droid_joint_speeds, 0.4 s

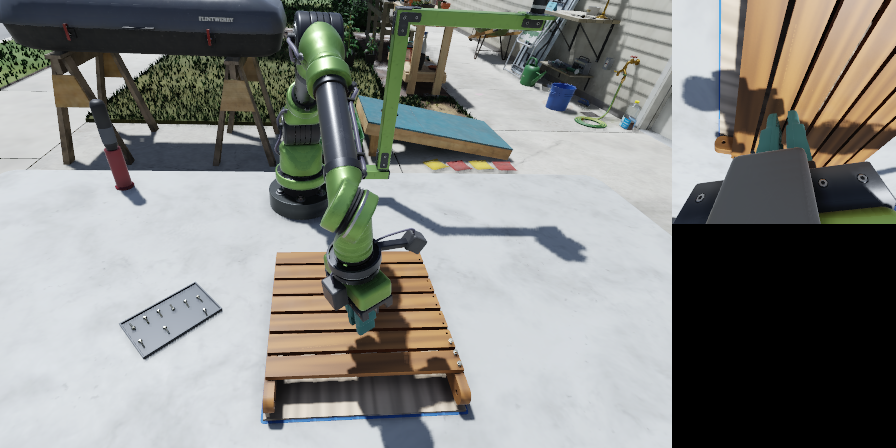R joints -8 39 -2 80 -9 77 42, 481 95 100, -7 16 -98, -89 -46 -1, 11. Camera 838 10 551, -80 8 -60, 7 100 5

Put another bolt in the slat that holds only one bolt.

[0.67, -0.03, 0.01, 0.22, 0.64, 0.06, -0.16, 0.88]
